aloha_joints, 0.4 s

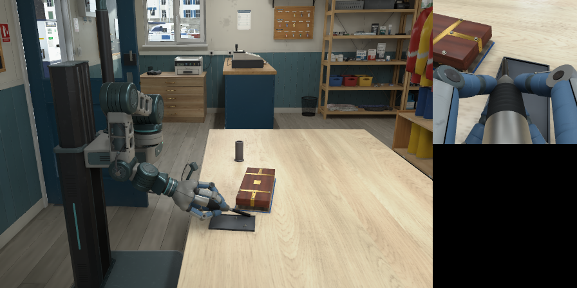R joints 53 43 63 122 -62 8 31, 425 -378 808, 89 8 -45, -23 -77 -60, 23, tips 0 -26 155, 28 0 156, 0 16 156, -15 0 156. Torso joints 578. Base. Camera 431 -1495 1374, -1 95 -30, 100 1 -1
[0.932, 0.757, 1.108, 2.137, -1.076, 0.142, 0.538, 0.14, 0.000, -0.026, 0.155, 0.028, 0.000, 0.156, 0.000, 0.016, 0.156, -0.015, 0.000, 0.156, 0.578, 0.000, 0.000, 0.000]

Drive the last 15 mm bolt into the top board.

[0.933, 0.740, 1.097, 2.132, -1.070, 0.152, 0.821, 0.05, -0.001, 0.000, 0.141, -0.009, -0.009, 0.133, -0.008, -0.013, 0.136, 0.022, -0.010, 0.127, 0.578, 0.000, 0.000, 0.000]
